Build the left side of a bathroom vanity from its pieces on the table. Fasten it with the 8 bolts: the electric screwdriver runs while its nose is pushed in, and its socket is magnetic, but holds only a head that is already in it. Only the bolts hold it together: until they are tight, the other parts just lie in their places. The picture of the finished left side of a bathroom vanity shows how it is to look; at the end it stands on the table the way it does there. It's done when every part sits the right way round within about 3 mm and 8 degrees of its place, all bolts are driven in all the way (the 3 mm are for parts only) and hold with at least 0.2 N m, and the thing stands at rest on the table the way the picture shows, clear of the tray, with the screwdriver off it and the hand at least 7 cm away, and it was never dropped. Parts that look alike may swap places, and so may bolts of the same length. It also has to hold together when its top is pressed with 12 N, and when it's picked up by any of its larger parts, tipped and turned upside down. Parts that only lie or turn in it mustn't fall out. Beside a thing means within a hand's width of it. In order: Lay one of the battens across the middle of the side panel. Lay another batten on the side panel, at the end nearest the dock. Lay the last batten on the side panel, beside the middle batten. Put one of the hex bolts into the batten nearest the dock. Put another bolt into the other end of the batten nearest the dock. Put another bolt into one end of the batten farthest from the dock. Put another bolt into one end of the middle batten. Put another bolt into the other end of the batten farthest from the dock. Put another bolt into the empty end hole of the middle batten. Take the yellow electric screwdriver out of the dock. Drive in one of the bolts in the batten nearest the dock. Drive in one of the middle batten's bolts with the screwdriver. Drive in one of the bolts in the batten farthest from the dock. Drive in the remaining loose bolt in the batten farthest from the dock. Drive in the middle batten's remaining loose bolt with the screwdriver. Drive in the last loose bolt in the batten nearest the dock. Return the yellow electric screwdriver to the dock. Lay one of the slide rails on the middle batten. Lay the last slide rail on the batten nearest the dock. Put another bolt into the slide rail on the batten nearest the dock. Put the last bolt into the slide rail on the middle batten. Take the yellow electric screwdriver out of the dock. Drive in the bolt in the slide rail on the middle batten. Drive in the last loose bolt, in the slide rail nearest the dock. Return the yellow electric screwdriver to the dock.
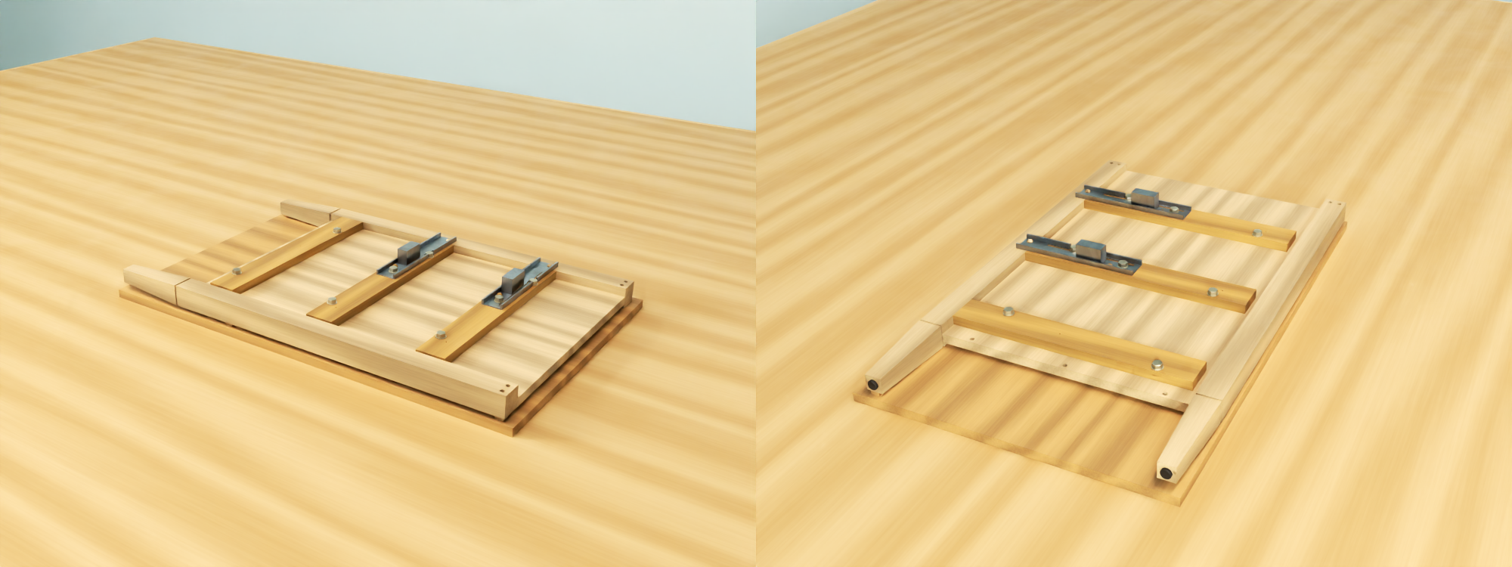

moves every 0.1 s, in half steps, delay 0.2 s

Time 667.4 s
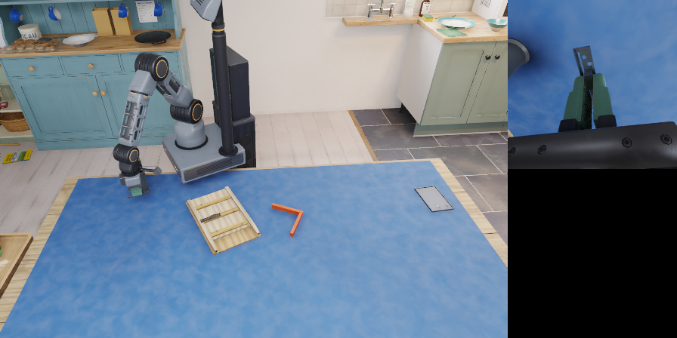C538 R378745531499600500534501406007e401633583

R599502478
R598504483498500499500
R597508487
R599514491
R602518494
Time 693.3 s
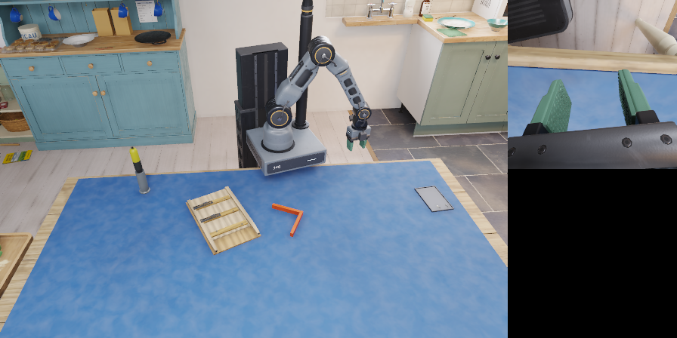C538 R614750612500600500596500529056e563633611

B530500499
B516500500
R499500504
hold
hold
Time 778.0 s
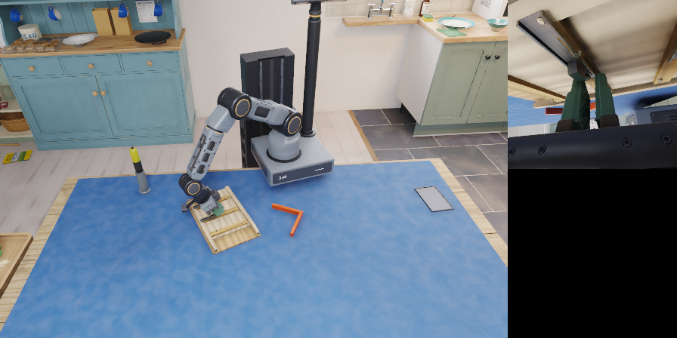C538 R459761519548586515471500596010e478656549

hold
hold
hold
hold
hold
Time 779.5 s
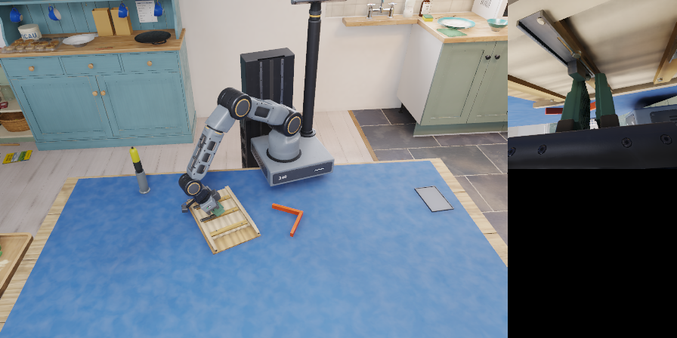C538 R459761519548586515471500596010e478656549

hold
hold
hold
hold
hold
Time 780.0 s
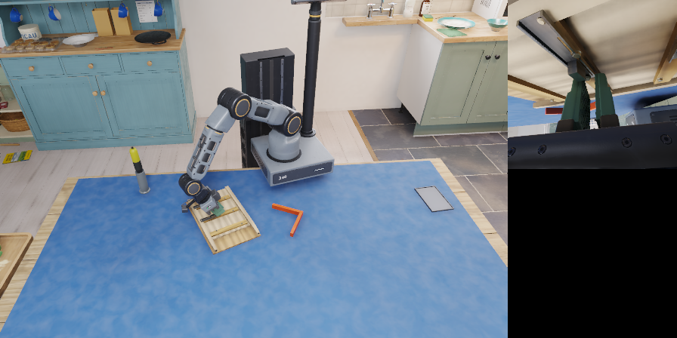C538 R459761519548586515471500596010e478656549

R500502500
R498500499501500498490
hold
hold
hold
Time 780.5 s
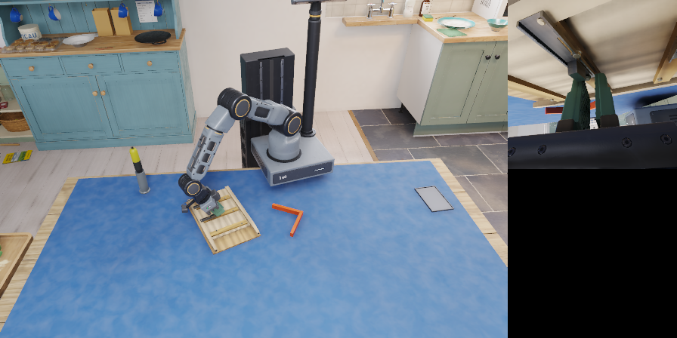C538 R459761519549586515471499596010e478656549

hold
hold
hold
hold
hold
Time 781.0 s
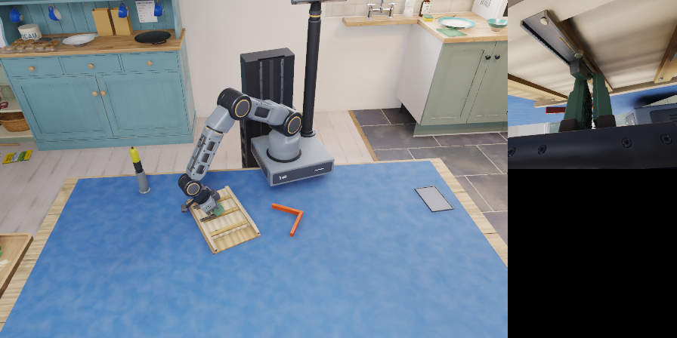C538 R459761519549586515471499596006e478656549

hold
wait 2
R500500500499500504500
R502502501495500516500
R504502501492500527500
R504502501491500531500
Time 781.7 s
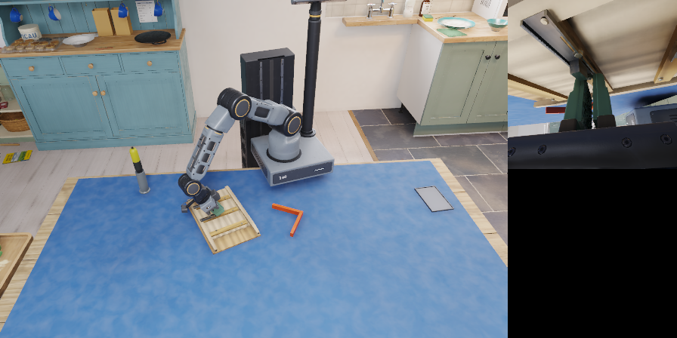C538 R459761519548586515472499596006e478656549

R504502501491500531500
R504504501490500533500
R504504501490500533500
R504504501492500529500
R503504500492500527500
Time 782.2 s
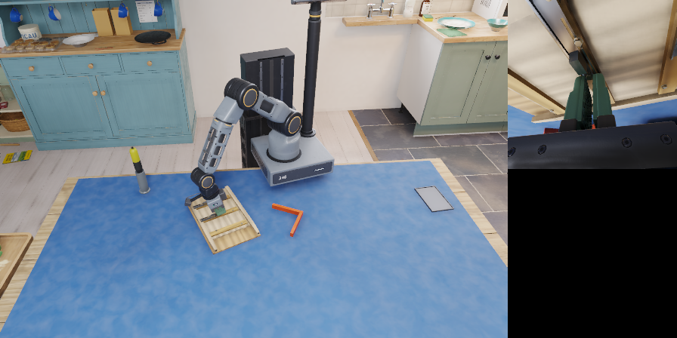C538 R460762519523597507472500596006e485646552

R503504500493500525500
R503504500494500521500
R503502500497500510500
hold
R502500501500500500500
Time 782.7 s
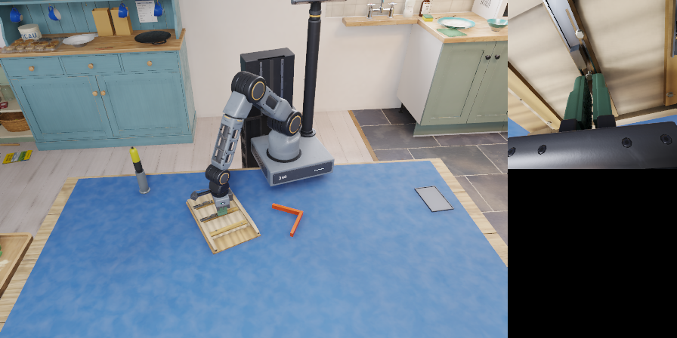C538 R461763519499600500471500596006e491641553

hold
hold
hold
R501502498
R498502499
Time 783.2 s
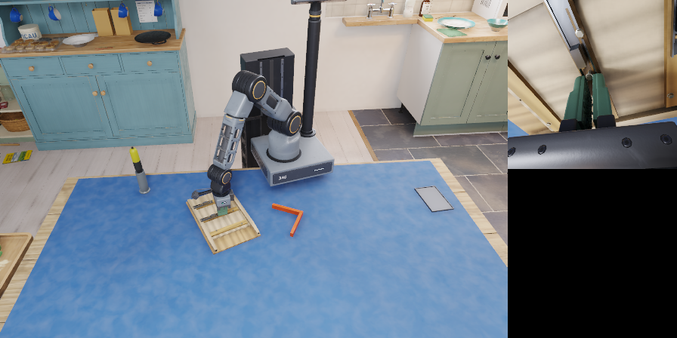C538 R461763519497600499471500596006e492641553

R497502498
R497502498
hold
R497502498
hold
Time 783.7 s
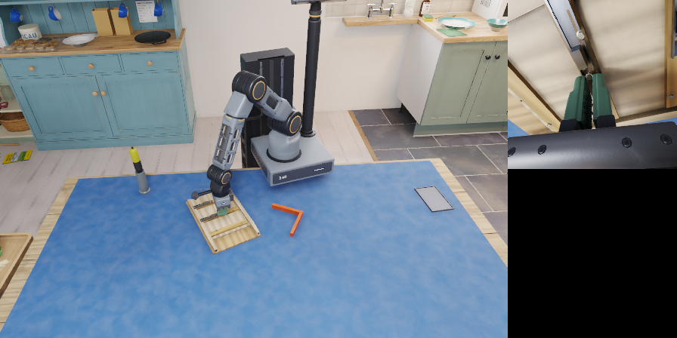C538 R461763519497600500471500596006e492641552

R498502499
R500502500
hold
hold
hold
hold
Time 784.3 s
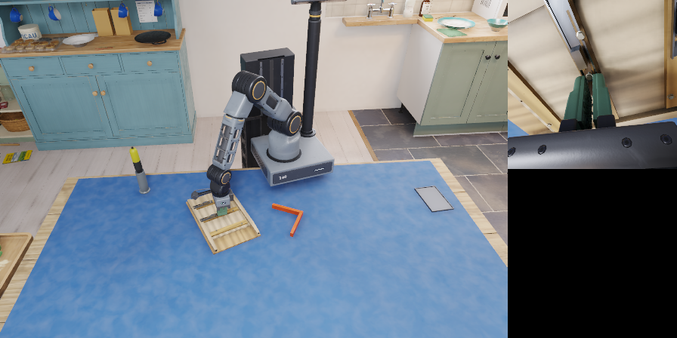C538 R460763519497600499471500596006e492641553

hold
R501502498
R502502497
hold
R503502500
R502502501
R502502504
R500502503
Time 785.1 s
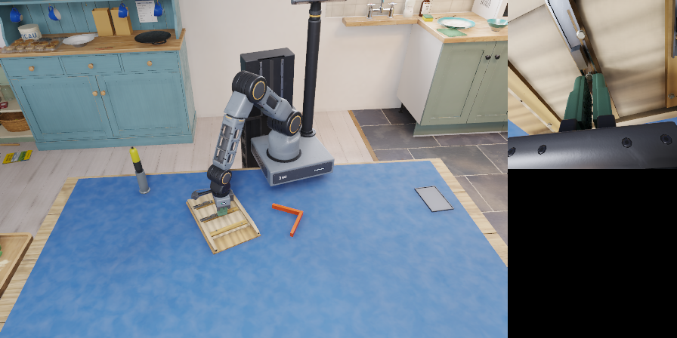C538 R461763519497600500472500596006e492641552

R499502502
R497502500
R497502498
hold
R499500494
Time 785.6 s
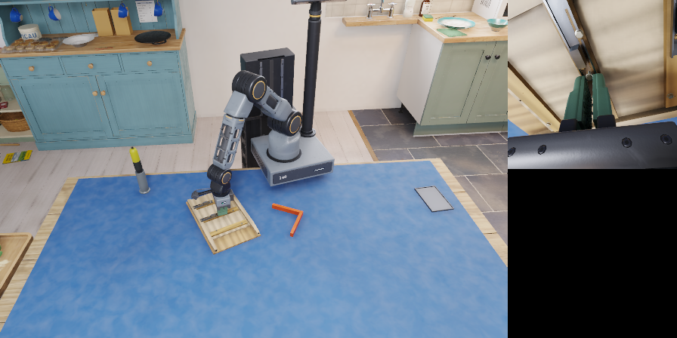C538 R461763519497600499471500596006e492641553

hold
R501502493
R501502496
R500500500
hold
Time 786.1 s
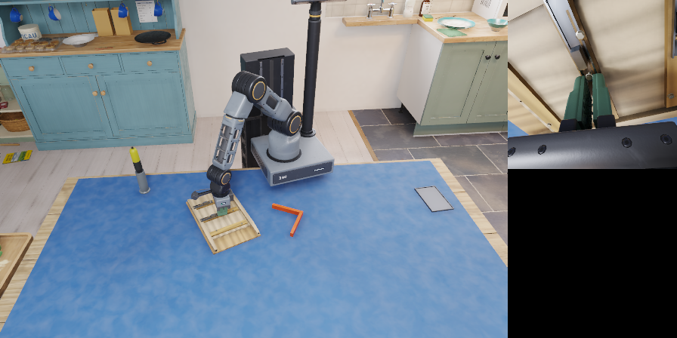C538 R461763519498600500472499596006e492642552

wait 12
R502500501500500500514
R502500501500500500505
hold
R500502500
R500496500501500498522
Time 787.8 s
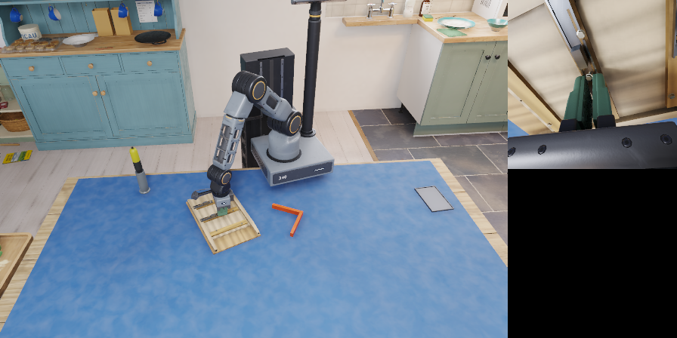C538 R461763519498600499471500596006e492641552

R500482500502500494500
R500474500504500488500
R499474502506500479500
R499478502508500473500
R499484502507500475500
